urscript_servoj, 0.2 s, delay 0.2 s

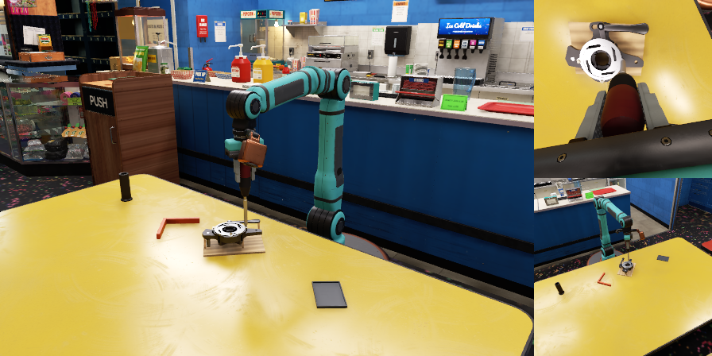R joints 11 -5 101 0 84 -59, 597 -106 997, 1 0 -100, -74 67 0, 37. Base. Camera 1694 491 1424, -85 -41 -33, -43 90 0
servoj([0.1937, -0.0853, 1.7635, -0.0022, 1.4627, -1.0304])
rq_move(169)
set_base([0.000, 0.000, 0.0000])

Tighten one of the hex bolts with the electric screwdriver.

servoj([0.1930, -0.0838, 1.7825, -0.0023, 1.4426, -1.0302])
rq_move(193)
